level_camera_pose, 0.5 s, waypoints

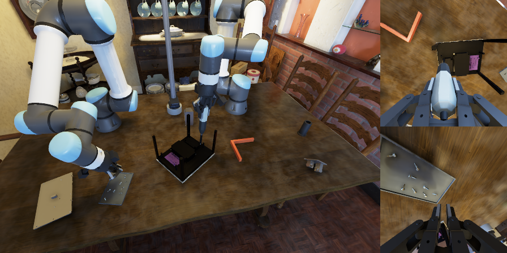R -309 604 428, 14 91 38, -49 -27 83, 10. L 60 441 603, -5 100 0, -75 -3 -67, 32. Camera 1446, 0 66 76, 100 0 0
R423651357514591538451473583010 L515610401495600500425497433032

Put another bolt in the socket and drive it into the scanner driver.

R422655351503599515415495553010 L515610401495600500425497433023
